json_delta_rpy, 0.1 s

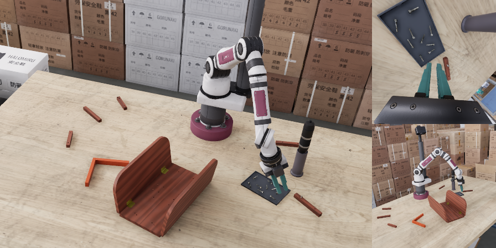R 322 311 54, -14 37 -92, -48 78 39, 13. Camera 1606 226 1195, -79 -16 -59, -25 97 7

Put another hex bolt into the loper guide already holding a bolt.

{"arm": {"position": {"x": 1.1, "y": -4.3, "z": -0.8}, "rotation": {"roll": -1.7, "pitch": -4.5, "yaw": 4.5}}}
